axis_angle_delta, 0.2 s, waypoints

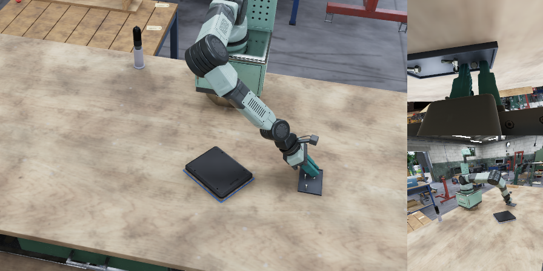R 371 345 21, -4 68 -73, -100 -6 0, 13. Camera 1547 169 1249, -71 -12 -69, -20 98 3

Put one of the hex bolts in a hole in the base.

position: 0.0 0.0 -0.1; rotation: -0.59 0.07 0.80 0.2; gripper: 0.8
